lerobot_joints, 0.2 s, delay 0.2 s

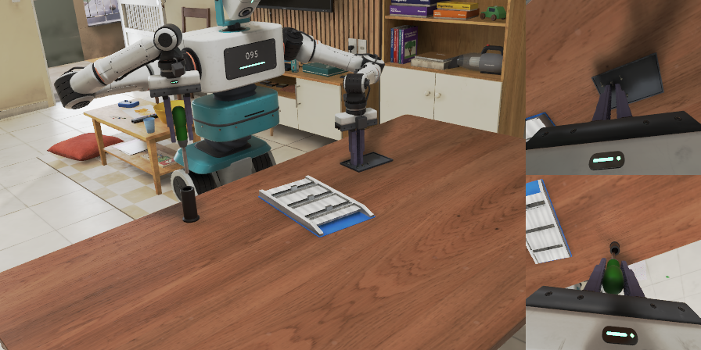R joints 107 87 -76 128 -69 113 -104, 287 -365 246, 0 0 -100, -49 -87 0, 35. L joints 54 53 -66 121 69 -96 42, 375 224 17, 1 1 -100, 35 94 1, 11. Torso joints 302. Base. Camera 1553 -1097 722, -73 57 -39, 64 77 -7
{"right_j1.pos": 107.1, "right_j2.pos": 86.8, "right_j3.pos": -76.4, "right_j4.pos": 128.5, "right_j5.pos": -68.8, "right_j6.pos": 112.6, "right_j7.pos": -104.4, "right_grip.pos": 27, "left_j1.pos": 53.7, "left_j2.pos": 53.1, "left_j3.pos": -65.7, "left_j4.pos": 120.8, "left_j5.pos": 68.5, "left_j6.pos": -95.7, "left_j7.pos": 41.6, "left_grip.pos": 9, "t1.pos": 301.9, "forward.pos": 0.0, "left.pos": 0.0, "turn_left.pos": 0.0}

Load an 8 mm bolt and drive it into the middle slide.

{"right_j1.pos": 116.4, "right_j2.pos": 68.8, "right_j3.pos": -84.5, "right_j4.pos": 125.5, "right_j5.pos": -63.6, "right_j6.pos": 108.2, "right_j7.pos": -98.1, "right_grip.pos": 0, "left_j1.pos": 54.0, "left_j2.pos": 53.1, "left_j3.pos": -65.5, "left_j4.pos": 120.9, "left_j5.pos": 68.9, "left_j6.pos": -96.0, "left_j7.pos": 41.7, "left_grip.pos": 5, "t1.pos": 298.2, "forward.pos": -0.1, "left.pos": 0.0, "turn_left.pos": 0.0}
